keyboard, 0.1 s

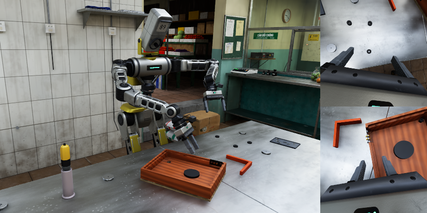R 173 494 1122, 51 82 -26, -46 0 -89, 48. L 360 411 1547, 15 86 -48, -96 1 -28, 110. Base. Camera 587, 0 25 97, 100 -2 0

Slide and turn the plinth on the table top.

R> f10
